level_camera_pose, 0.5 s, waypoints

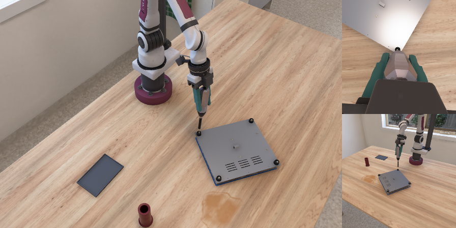R 120 774 677, 16 97 -18, -75 0 -67, 33. Camera 986, 1 77 63, 100 -1 0
R530694419516597482425500433033

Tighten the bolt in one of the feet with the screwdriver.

R531696420516597482425500433000
